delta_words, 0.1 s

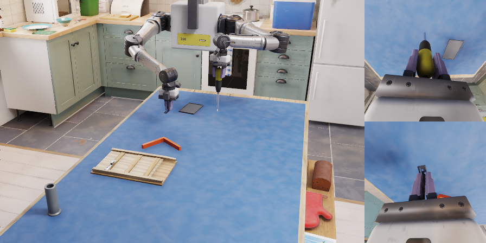R -69 780 1929, 1 100 -1, 95 -1 -31, 7. L 190 608 1949, -4 100 -5, -88 -1 48, 32. Base. Camera 877, 0 41 91, 100 0 0

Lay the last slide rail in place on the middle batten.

R left 1 up 1 near 2 close 7 L left 1 up 2 near 2 close 32 B535500500
